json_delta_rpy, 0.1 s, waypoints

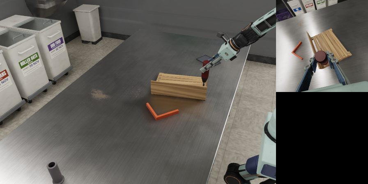R 420 -324 198, 64 1 -76, 1 -100 -1, 36. Base. Camera 194 787 859, 41 -69 -59, -88 -46 -6

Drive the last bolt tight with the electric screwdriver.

{"arm": {"position": {"x": -2.6, "y": -3.7, "z": 0.0}, "rotation": {"roll": 0.7, "pitch": -0.2, "yaw": -0.1}, "grip": 0.00}, "base": {"forward": -0.1, "left": -0.1, "turn_left": 0.0}}
